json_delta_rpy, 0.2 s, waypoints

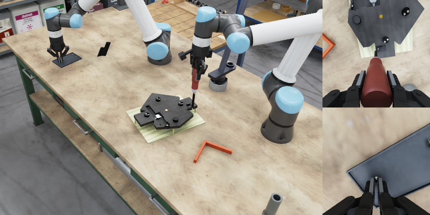R 553 -754 29, 1 3 -100, -91 42 0, 5. L 290 73 253, 4 0 -100, -37 -93 -1, 36. Camera 1241 849 1063, -53 -55 -64, -74 67 4

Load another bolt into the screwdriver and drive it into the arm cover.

{"right": {"position": {"x": 0.0, "y": 0.1, "z": 0.0}, "grip": 0.09}, "left": {"position": {"x": -0.7, "y": -0.5, "z": 0.8}, "rotation": {"roll": -0.7, "pitch": 0.3, "yaw": -0.1}, "grip": 0.31}}
